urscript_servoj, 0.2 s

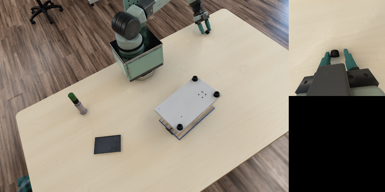R joints -104 81 4 57 -49 67 136, -21 558 23, 67 -1 -74, -1 -100 0, 46. Camera 894 -322 1084, -53 18 -83, 49 86 -13
servoj([-1.8205, 1.4086, 0.0682, 0.9912, -0.8557, 1.1642, 2.3691])
rq_move(130)

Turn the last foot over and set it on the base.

servoj([-1.8142, 1.4037, 0.0738, 0.9962, -0.8524, 1.1578, 2.3631])
